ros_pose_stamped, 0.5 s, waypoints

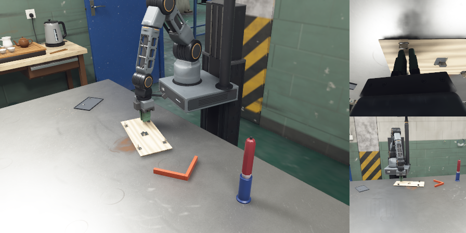R 364 139 799, -1 0 -100, -10 99 0, 10. Base. Camera 825 1337 1477, -40 -79 -47, -89 46 -2
pose: {position: {x: 0.3642, y: 0.1390, z: 0.7988}, orientation: {x: 0.051, y: -0.999, z: 0.001, w: 0.004}}
gripper: {position: 0.0096}
base: {forward: 0.0000, left: 0.0000, turn_left: 0.000}

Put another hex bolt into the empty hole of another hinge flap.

pose: {position: {x: 0.3628, y: 0.1377, z: 0.8192}, orientation: {x: 0.047, y: -0.999, z: 0.001, w: 0.005}}
gripper: {position: 0.0098}
